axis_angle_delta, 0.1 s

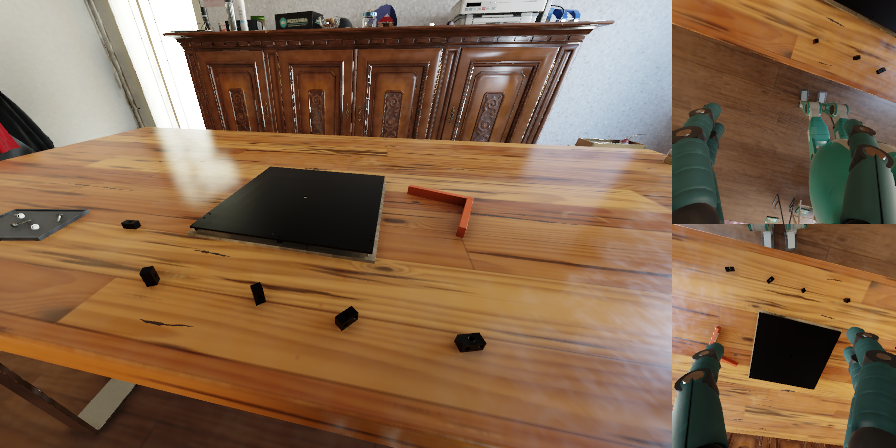R 439 10 1077, 0 0 -100, 0 100 0, 126, tips 0 -75 146, 12 74 147, -12 74 147. L 308 320 1104, 0 -1 -100, 1 -100 1, 126, tips 0 75 145, 12 -74 147, -12 -74 147. Base. Camera 193 -6 1000, 84 -6 -54, -7 -100 0

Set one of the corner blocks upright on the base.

right position: 0.0 0.0 0.0
left position: 1.0 0.7 -1.0; rotation: -0.86 -0.44 0.27 2.1
base: 0.0 0.0 0.0
